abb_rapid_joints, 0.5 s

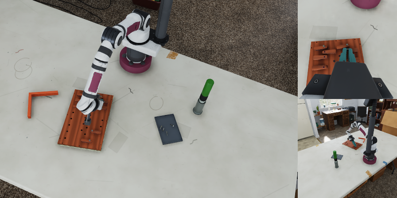R joints 2 61 77 -37 99 146, 333 -43 37, -64 -10 -76, -10 99 -5, 6. Camera 1062 356 1255, -56 -13 -82, -37 92 11
MoveAbsJ [2.3,61.0,76.6,-37.3,98.8,146.3], vmax, fine, tool0;
g_MoveTo 6.1;

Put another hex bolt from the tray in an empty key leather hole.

MoveAbsJ [2.3,61.1,76.5,-37.3,98.7,146.4], vmax, fine, tool0;
g_MoveTo 21.1;
